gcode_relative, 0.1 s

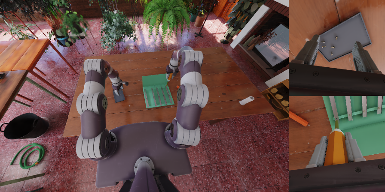R 557 -303 928, 0 0 -100, 1 100 0, 35. L 527 161 830, 0 0 -100, -89 46 0, 70. Base. Camera 11 -9 1594, 49 -6 -87, -12 -99 0

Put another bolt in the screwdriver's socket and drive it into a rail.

T1 G91 G1 X-1.4 Y-0.1 Z-1.6 A0.0 B0.0 C0.0 S25.2
T2 G91 G1 X1.3 Y2.1 Z-5.4 A0.0 B0.0 C0.0 S30.0
